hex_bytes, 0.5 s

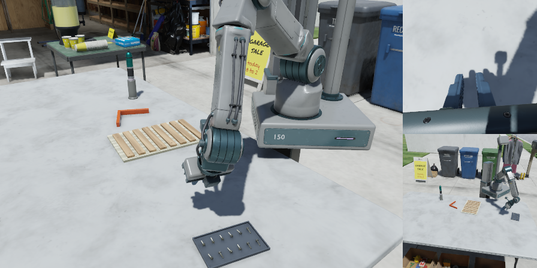R -6 487 717, -22 77 60, 94 0 34, 18. Base. Camera 556, 0 44 90, 100 0 0

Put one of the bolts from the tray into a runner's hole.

3A074B45A7B69C984EE40800800800
